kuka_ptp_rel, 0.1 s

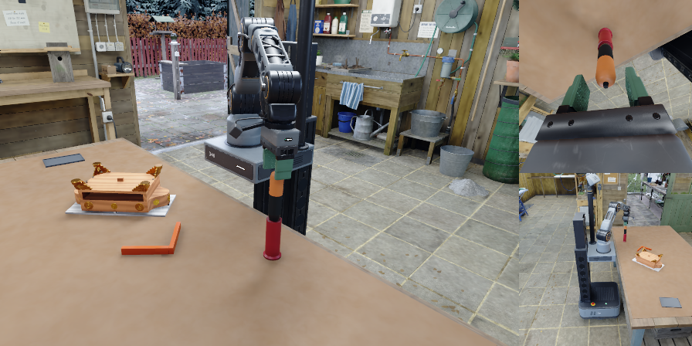R joints -58 38 75 -1 67 79, 355 459 245, 1 -1 -100, -36 -93 1, 58. Torso joints 500. Base. Camera 905 980 549, -64 -67 -39, -73 68 3

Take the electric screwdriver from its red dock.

PTP_REL {A1 -0.16, A2 0.49, A3 0.76, A4 -0.20, A5 -1.31, A6 0.29}
GRIP(43.4)
